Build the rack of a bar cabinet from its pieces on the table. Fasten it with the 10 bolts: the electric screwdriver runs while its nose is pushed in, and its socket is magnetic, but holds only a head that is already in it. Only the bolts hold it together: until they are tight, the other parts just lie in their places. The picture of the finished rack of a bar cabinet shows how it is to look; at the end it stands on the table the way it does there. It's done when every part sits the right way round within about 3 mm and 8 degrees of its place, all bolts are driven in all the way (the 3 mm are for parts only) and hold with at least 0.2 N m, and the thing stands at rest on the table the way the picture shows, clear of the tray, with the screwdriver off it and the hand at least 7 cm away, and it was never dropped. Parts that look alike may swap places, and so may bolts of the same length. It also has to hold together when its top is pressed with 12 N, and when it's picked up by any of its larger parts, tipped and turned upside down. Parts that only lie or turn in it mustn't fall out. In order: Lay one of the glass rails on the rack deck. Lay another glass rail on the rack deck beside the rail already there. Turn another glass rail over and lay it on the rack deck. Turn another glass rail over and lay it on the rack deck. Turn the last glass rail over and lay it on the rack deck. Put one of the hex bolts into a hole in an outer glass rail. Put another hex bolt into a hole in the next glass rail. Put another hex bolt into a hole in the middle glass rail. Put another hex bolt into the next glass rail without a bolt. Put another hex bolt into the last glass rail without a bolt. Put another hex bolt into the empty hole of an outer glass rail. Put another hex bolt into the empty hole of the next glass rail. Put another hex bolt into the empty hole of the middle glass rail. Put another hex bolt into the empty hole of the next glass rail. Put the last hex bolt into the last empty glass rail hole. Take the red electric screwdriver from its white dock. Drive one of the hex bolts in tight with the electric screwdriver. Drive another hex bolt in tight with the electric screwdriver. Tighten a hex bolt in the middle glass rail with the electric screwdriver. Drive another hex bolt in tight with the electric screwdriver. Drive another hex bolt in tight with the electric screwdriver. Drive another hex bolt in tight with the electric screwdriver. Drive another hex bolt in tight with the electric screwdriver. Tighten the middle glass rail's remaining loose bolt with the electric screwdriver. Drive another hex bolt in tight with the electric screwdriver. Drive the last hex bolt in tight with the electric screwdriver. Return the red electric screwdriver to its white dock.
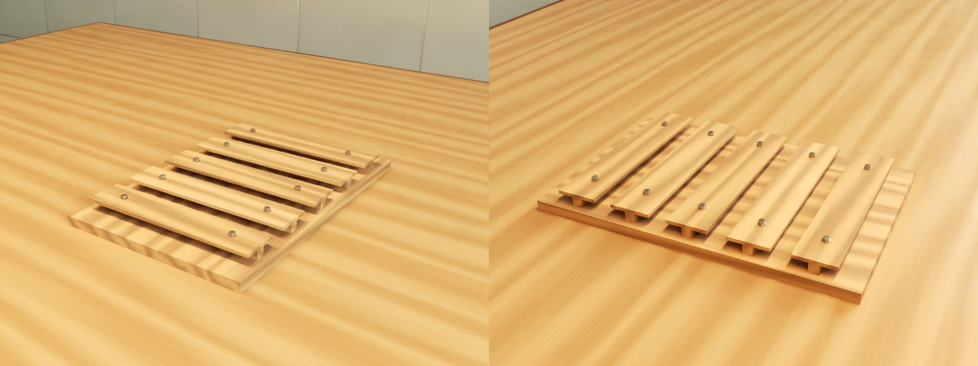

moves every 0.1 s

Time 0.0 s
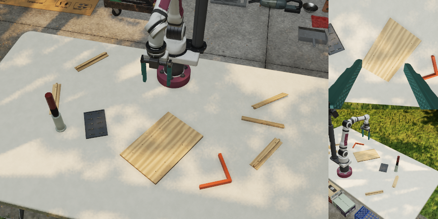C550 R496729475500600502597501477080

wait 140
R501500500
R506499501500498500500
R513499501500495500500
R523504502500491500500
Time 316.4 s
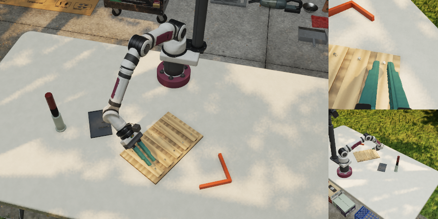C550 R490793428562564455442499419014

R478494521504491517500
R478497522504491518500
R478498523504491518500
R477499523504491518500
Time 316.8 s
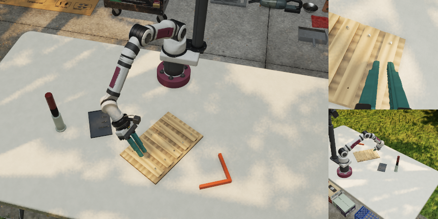C550 R481791437549580465454490412014

R476501523504491518500
R477501523505491518500
R478501523505491518500
R477502523505491518500
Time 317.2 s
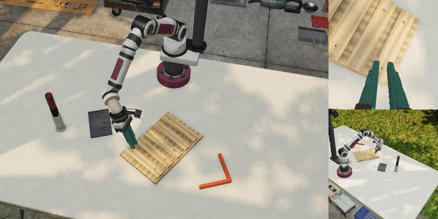C550 R472792446531592475468486406014

R477502523504491518500
R477502523504491518500
R478502523505491518500
R478503523505491518500
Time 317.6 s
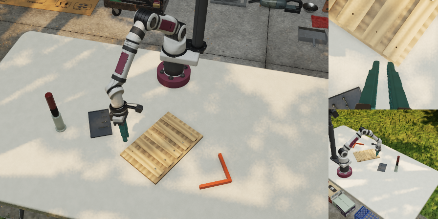C550 R464793455513598482482485403014

R477504524505491518500
R477505524504491519500
R477505523504491519500
R478505523505492518500
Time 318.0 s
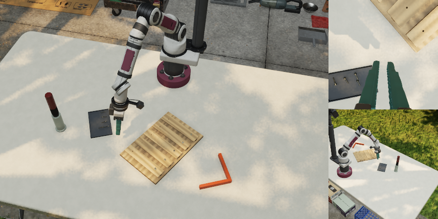C550 R453795466486598488500488401014

R478506523505492518500
R478507523504491518500
R478507522504491518500
R480508520504492517500
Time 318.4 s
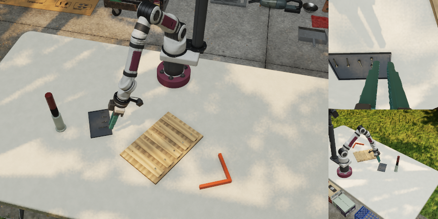C550 R445798476464593491514496401014

R482510518503493515500
R488511512502495510500
R495510505501497506500
R499507502
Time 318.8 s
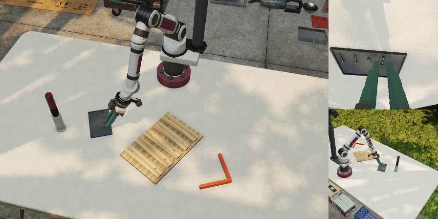C550 R441802480453588490521500402014

hold
hold
hold
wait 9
R499502500
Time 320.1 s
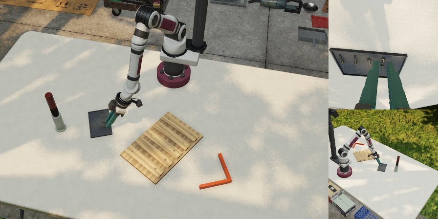C550 R441803480453588490521500402014

R498505501
R498506501
R499504500
R500503500
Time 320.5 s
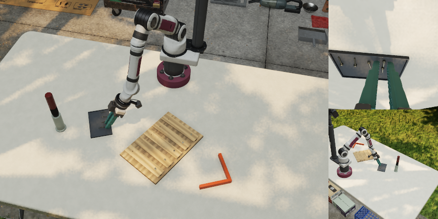C550 R440805480453588490521500402014

R500503500
hold
hold
R500500500500500500486
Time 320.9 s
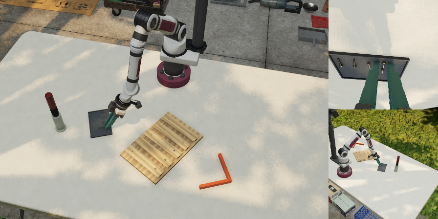C550 R440805480453588490521500402014

hold
hold
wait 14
R500499500
R500494500
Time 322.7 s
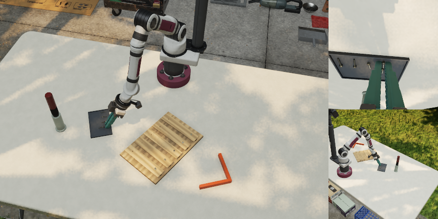C550 R440805480453588490521500402006

R501488499500501498500
R504484495499504493500
R508484490499506488500
R511486487498507485500
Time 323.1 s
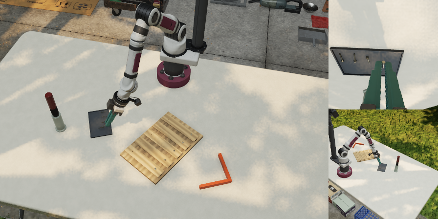C550 R441799478460591492516498401006

R512488485497508484500
R512490485496508483500
R513492485496507482500
R514494486496507482500
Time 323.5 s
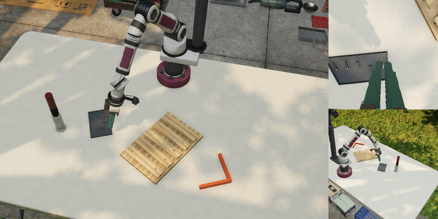C550 R446795472481598491503491400006

R515494486497508482500
R515495486497508482500
R514495486497508483500
R513496486496508483500
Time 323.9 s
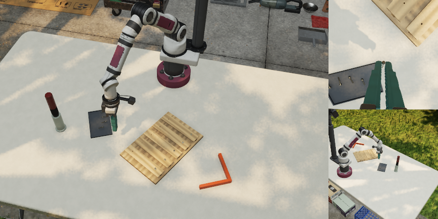C550 R452792466505599487489488401006

R512497486496508483500
R512497487497508482500
R512497487497508482500
R511498487497508483500
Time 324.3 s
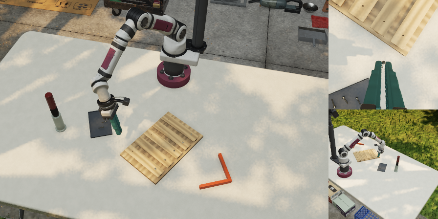C550 R457790460527594481475488404006

R511498487496508483500
R511499486496508483500
R511499486497508483500
R512500486497508483500
